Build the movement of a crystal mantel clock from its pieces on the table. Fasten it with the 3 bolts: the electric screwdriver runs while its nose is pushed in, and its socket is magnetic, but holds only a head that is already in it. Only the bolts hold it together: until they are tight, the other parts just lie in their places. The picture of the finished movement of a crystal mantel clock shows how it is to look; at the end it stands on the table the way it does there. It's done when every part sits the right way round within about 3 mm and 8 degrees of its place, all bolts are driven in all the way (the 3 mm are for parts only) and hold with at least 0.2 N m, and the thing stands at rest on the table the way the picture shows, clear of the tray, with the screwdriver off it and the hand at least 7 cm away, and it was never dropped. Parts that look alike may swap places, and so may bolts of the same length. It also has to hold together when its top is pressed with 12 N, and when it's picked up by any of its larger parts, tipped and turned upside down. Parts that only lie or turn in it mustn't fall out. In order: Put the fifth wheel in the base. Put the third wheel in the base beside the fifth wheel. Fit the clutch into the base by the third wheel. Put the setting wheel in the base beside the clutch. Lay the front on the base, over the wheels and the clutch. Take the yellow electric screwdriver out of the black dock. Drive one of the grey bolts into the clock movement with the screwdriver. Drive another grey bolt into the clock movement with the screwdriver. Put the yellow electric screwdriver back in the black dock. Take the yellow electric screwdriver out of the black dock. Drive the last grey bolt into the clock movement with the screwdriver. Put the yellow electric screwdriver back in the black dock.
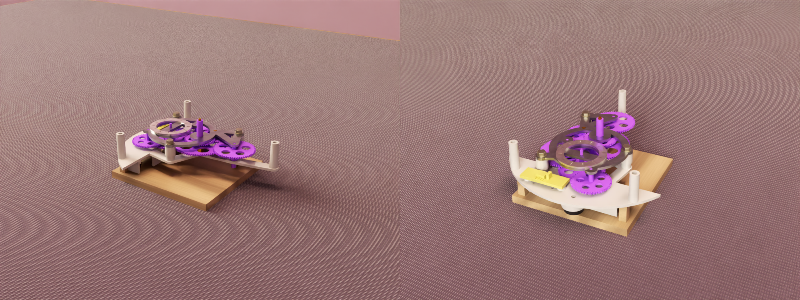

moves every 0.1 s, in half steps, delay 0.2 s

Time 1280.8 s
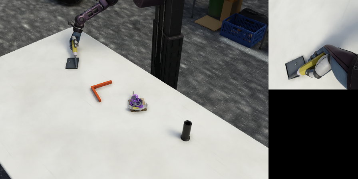C542 R402784668512541410444578528021t512513604i520545606m505548605r491537547l482535542e465727735

R503498499i498495498
hold
Rt497512498
hold
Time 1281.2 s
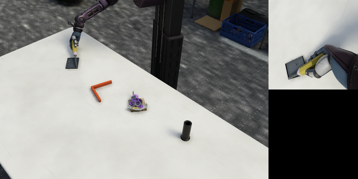C542 R402784668512541410444578528022t512513604i520546606m505548605r491536548l482535542e465726736

hold
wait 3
R502498501
R501496506
R501494510
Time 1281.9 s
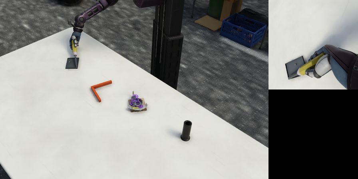C542 R402784668512541410444578528022t512513604i520546606m505548605r491536548l482535542e465726736

R499492513
R495484511503496502500
R488472504505490508500
R485464498504484512500
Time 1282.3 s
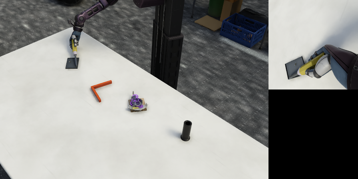C542 R402783670512541410444578528022t512513604i520546606m505548605r491536548l482535542e465726737

R485460493506482513500t499511499
R485464493506482513500
R485470490506482513500t501511498
R486474489503482514500t502511498m499490495
